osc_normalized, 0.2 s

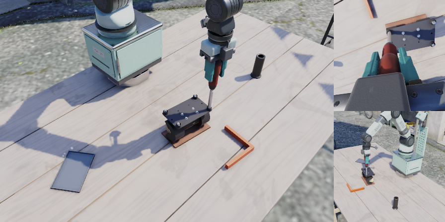R 472 -10 260, 0 0 -100, -21 -98 0, 35. Camera 879 -612 814, -51 49 -71, 70 71 -1

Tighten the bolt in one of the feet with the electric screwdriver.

[-0.004, 0.004, -0.006, 0.000, 0.000, 0.000, 1.00]
